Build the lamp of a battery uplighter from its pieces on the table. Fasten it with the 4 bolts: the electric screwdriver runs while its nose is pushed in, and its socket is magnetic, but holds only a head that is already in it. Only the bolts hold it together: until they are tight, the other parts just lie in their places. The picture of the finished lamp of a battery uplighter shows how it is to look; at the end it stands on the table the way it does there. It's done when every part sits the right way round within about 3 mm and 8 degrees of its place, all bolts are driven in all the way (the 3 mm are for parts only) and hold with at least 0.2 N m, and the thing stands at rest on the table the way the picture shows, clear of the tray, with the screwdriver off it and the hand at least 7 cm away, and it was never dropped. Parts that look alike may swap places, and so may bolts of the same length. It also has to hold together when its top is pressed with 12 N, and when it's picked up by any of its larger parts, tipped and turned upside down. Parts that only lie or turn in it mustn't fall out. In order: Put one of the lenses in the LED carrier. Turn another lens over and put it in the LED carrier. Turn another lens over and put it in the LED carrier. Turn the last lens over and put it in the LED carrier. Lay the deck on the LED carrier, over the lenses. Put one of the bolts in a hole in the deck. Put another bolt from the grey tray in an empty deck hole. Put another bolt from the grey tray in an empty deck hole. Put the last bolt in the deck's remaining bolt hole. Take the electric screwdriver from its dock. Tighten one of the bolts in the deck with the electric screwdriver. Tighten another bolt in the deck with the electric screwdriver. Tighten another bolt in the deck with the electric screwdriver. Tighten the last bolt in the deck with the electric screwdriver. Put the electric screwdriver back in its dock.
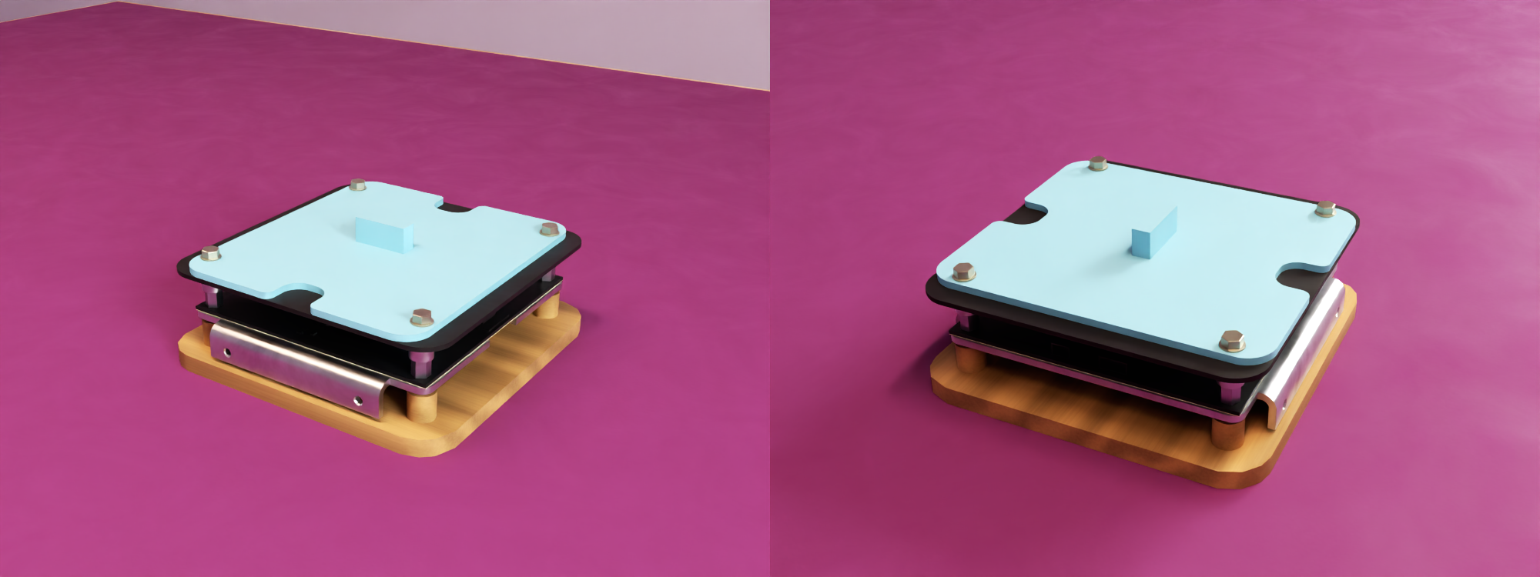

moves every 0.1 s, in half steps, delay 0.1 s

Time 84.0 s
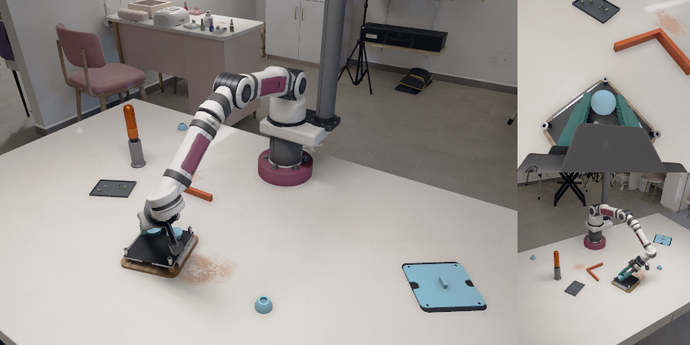C532 R432663441467574559587500549037

hold
hold
R500502500500500500514
R500502500500500500507
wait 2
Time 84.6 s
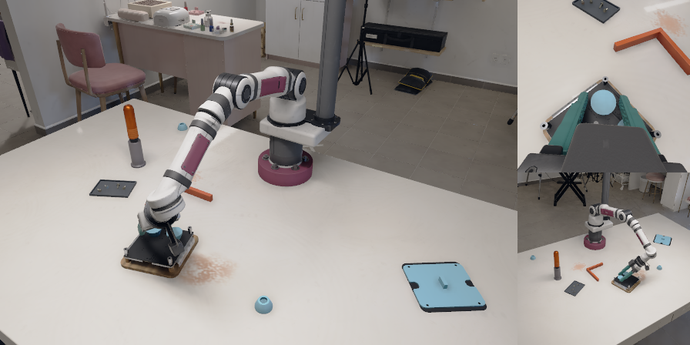C532 R432663441467574559587500549044

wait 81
R500490500
R500472502
R499464514
R497468537501498496500
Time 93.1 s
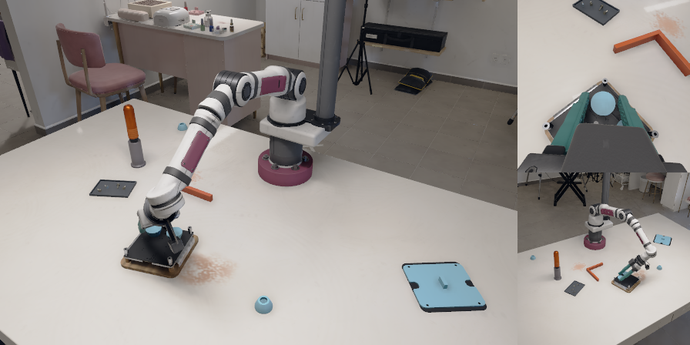C532 R432660441467574559587500549044

R499478559504492489510
R500488579507486481500
R499492584508482476500
R501494575509480472500
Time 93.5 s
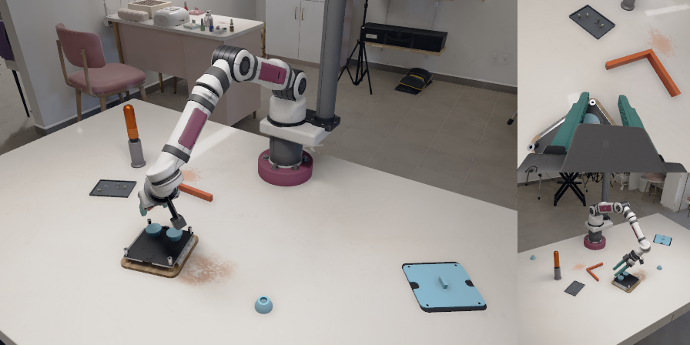C532 R432655453469575558583492555045

R502496567511478470500
R502498565511478470500
R500498565511478470500
R500498565511478472500
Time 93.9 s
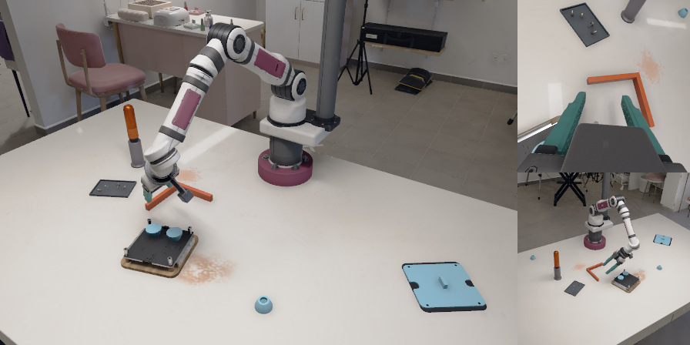C532 R432655469475577558570472566054

R500500565511478472500
R500500565511478470500
R500498567511478470500
R498498567511478470500
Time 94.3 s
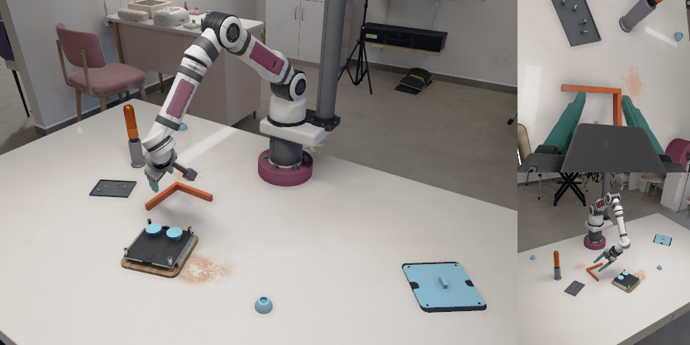C532 R432655482482578560550454574054

R498500565511478470500
R498498567509478472500
R498498567509478472500
R500498565511478470500
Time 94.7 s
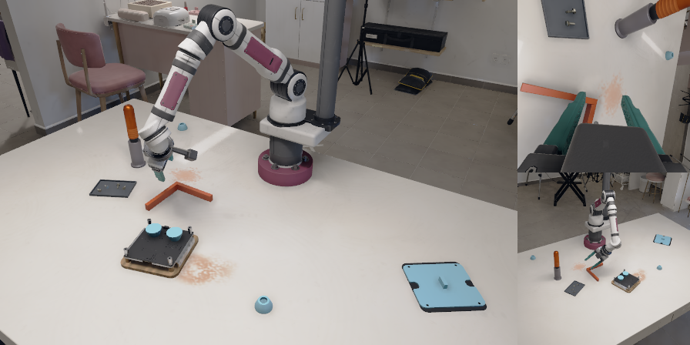C532 R432655497489577563525441577054

R499498563511478470500
R497498564511476472500
R498498565511476472500
R496498566511478472500
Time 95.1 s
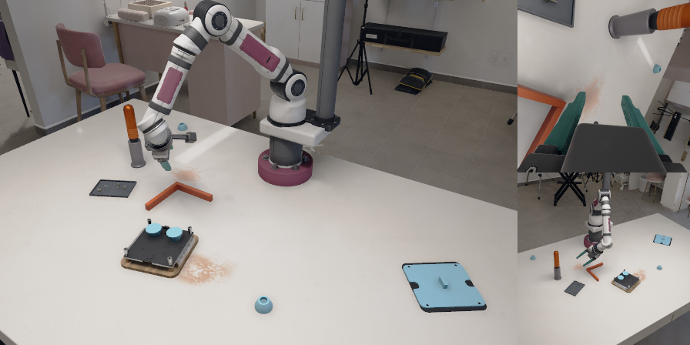C532 R432654511494574567498433574054

R496498568511478472500
R496498570511478470500
R496498570511476470500
R496500568509476472500
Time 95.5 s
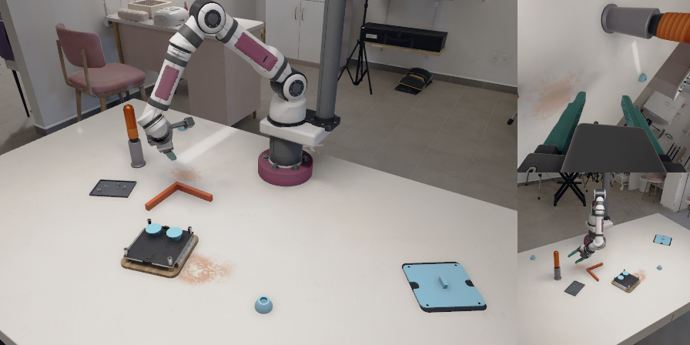C532 R431654528499569572468432566054

R496500566509478472500
R496498566511478470500
R496498568511476472500
R496498568511476472500
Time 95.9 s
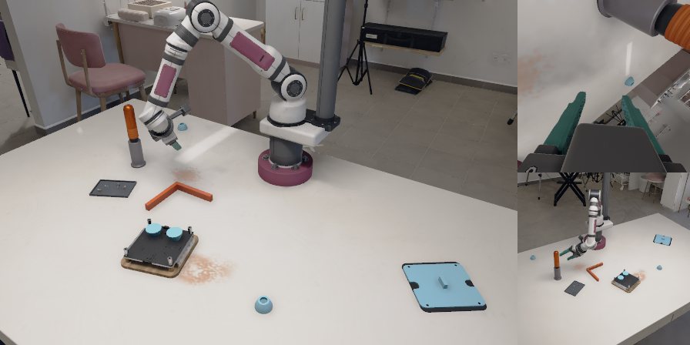C532 R431654540501565576446437556054

R496498568511476472500
R496498568511476470500
R496498566511476470500
R496496566511476472500
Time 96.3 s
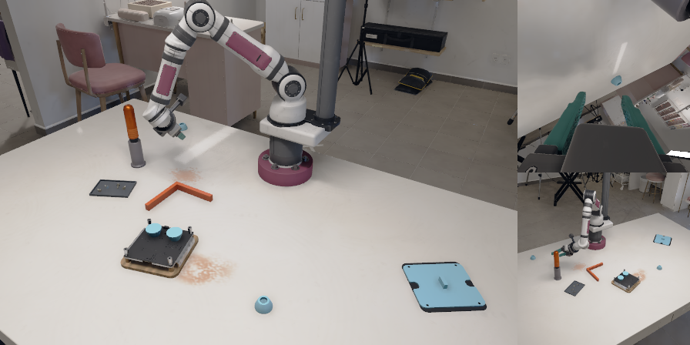C532 R430654555501560580425447540054

R496496566509478472500
R496498566509478472500
R493500564511476472500
R493500564511476470500
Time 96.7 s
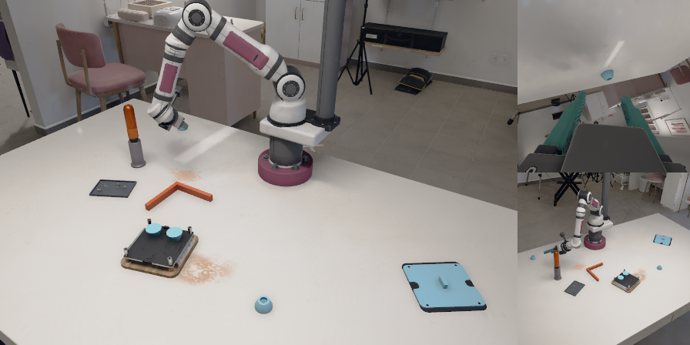C532 R429653570500554584410463524054

R494502566511476472500
R494506568511476472500
R495512572509478472500
R495522574510478474500
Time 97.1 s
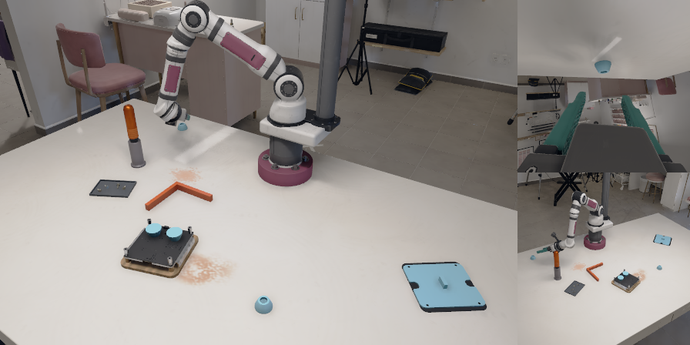C532 R428653585496548587402483505054

R496532566508482478500
R497542549505488485500
R497544531503492493500
R499538514
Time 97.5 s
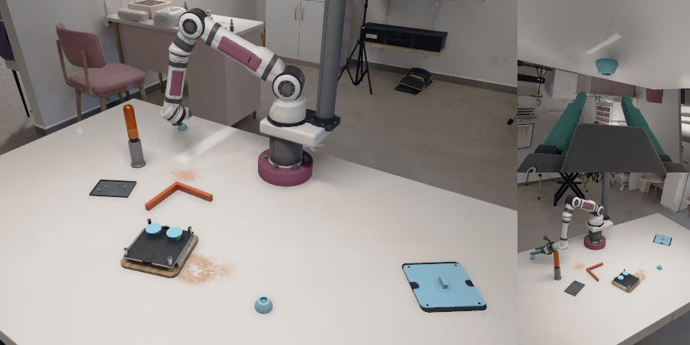C532 R427661599493545589400500492054

R499526504500498500500
R498512500
hold
hold
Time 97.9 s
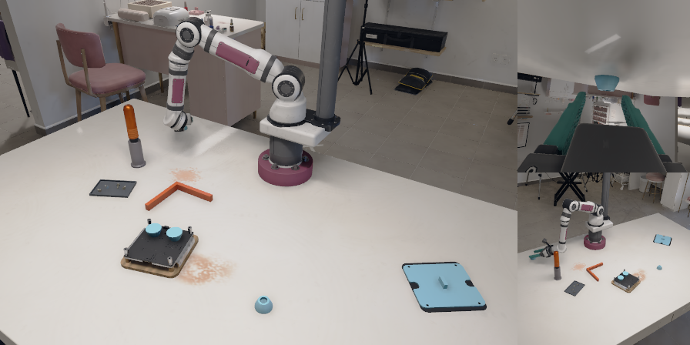C532 R427665600492545589400501491054

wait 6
R500504500
R500514498
R498524498
R498526500
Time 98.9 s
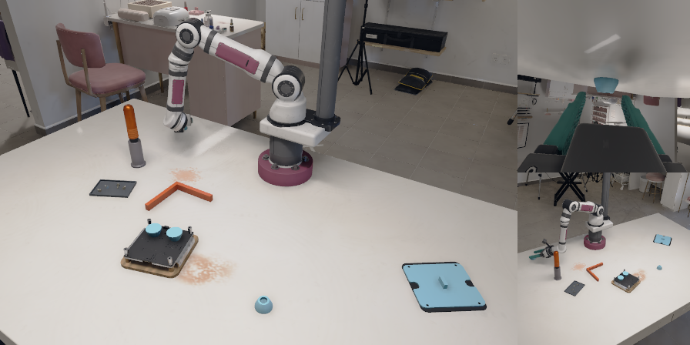C532 R427667600492545589400500491054

R500522500
R500512500
hold
hold
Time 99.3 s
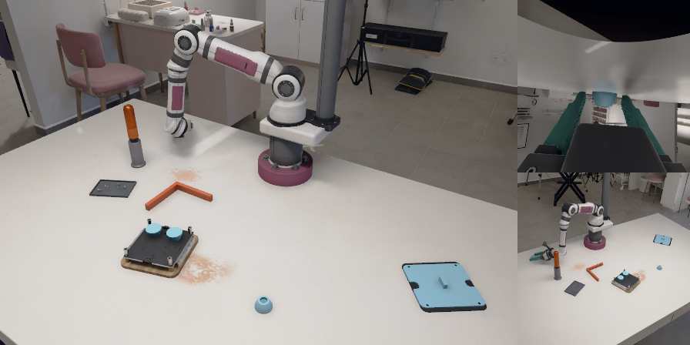C532 R427671600492544589400500491054

R500500500500500500478
hold
hold
hold
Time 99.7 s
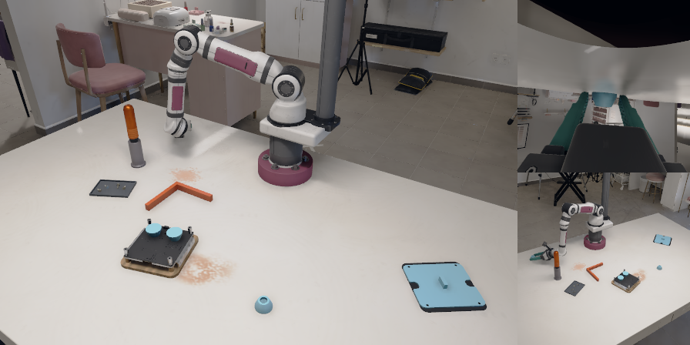C532 R427671600492544589400500491038

hold
hold
R500500500500500500494
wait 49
R500496500
R500480498498500500500
R501466494494500503500
